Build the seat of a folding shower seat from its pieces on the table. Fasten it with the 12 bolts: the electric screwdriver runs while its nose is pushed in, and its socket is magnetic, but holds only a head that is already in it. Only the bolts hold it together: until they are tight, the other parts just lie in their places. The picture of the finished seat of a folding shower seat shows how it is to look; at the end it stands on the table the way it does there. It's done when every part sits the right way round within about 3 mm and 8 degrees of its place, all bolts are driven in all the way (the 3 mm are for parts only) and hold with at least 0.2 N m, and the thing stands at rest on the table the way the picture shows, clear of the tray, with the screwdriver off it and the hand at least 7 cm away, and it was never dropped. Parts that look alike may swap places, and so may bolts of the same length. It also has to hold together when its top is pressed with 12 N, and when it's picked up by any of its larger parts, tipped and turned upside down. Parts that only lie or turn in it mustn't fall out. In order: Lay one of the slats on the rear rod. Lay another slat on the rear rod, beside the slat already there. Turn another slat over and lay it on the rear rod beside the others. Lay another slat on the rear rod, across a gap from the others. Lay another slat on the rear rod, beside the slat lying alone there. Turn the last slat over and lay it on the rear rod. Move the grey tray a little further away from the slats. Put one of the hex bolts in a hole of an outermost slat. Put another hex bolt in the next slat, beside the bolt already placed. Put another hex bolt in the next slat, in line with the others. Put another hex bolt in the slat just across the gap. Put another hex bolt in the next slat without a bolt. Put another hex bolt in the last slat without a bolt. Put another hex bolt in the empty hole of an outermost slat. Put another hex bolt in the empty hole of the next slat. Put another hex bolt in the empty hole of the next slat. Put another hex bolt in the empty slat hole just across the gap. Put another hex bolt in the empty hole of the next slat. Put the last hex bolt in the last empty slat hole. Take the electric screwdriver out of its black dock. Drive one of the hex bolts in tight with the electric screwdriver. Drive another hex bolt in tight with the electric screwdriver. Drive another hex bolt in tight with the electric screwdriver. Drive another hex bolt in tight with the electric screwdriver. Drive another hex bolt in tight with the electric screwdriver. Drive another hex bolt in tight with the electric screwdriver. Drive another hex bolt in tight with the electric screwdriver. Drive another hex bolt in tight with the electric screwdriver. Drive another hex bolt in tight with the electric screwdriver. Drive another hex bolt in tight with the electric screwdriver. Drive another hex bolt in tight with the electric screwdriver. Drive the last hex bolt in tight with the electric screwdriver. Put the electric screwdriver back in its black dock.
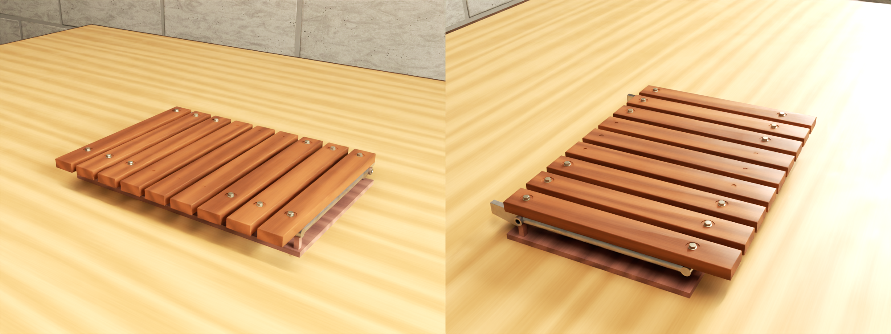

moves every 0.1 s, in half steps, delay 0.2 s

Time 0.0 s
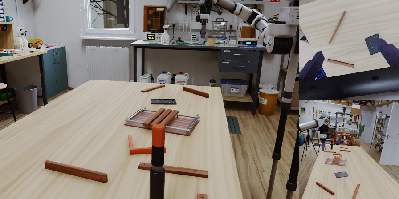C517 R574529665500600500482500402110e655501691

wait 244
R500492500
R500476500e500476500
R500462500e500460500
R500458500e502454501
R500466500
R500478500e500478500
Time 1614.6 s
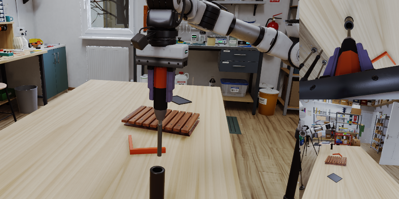C517 R504548405500600500407500537030e540499487

R498530496
R500534500
R503540502
R503546502
R502550501
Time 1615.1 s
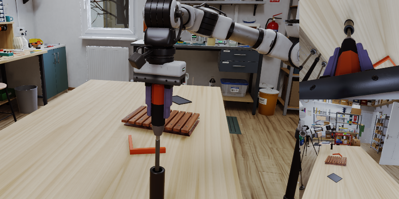C517 R504559404500600500407500537030e539504487

R500552500
R502548501
R502538501
R500530500
R500526500
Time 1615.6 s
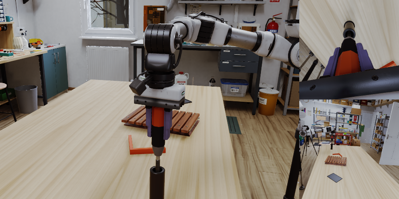C517 R504571404500600500407500537030e538510488

R500524500
R500520500
R500514500
R500508500
hold
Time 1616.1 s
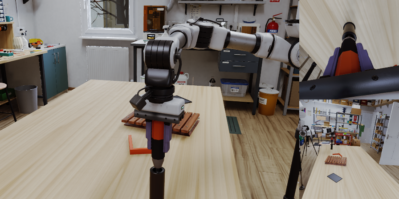C517 R504578404500600500407500538030e537513488

hold
R500498500
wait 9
R500500500
R500504500
R499506502
R499506502
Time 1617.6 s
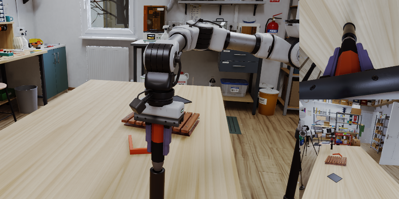C517 R504580404500600500407500538030e537514488

R500506500
R501504498
R500504497
hold
R498502499
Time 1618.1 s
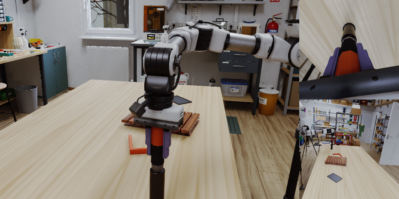C517 R504582404500600500407500538030e537515488

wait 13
R498502499499500502525
hold
hold
hold
hold
R500502500
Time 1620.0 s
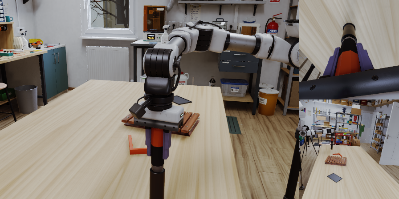C517 R504582404500600500407500537034e537515488

hold
hold
R500498500
R500492500
R500482500
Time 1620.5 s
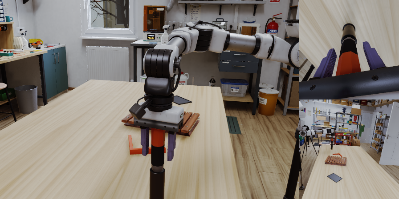C517 R504582404500600500407500538055e537515488

R500472500
R500458500
R499442502
R499428502
R498420499
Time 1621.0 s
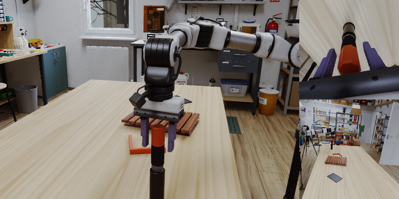C517 R503571404500600500407500537055e538510488

R498420496
R499426494
R500444497
R502462501
R502480501
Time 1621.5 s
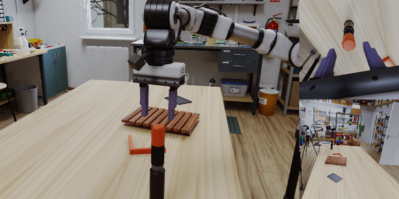C517 R503553404500600500407500537055e540501486

hold
R500498500
hold
hold
hold
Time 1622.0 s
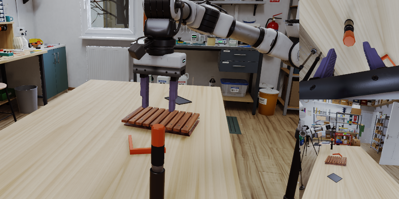C517 R503551404500600500407500537055e540500486

hold
hold
hold
hold
hold
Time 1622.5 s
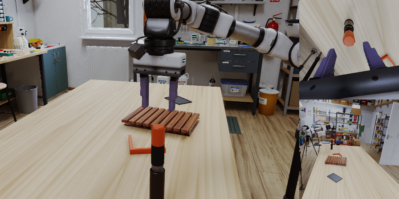C517 R503551404500600500407500537055e540500486

done
